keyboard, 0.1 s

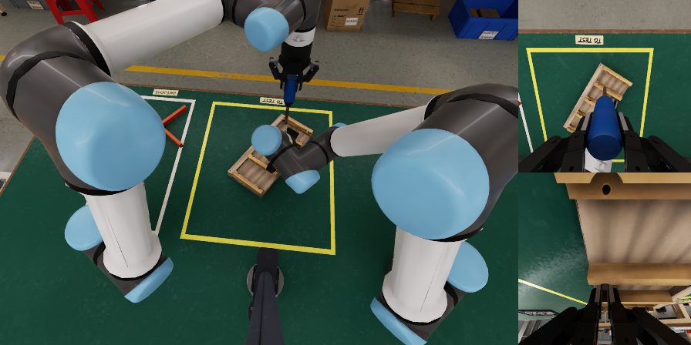R 115 803 523, 35 82 45, -79 1 61, 8. L 93 589 603, -1 100 0, 99 1 -10, 35. Camera 845, 0 88 47, 100 0 0

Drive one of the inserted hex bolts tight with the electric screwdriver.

L> d1 f4 x15
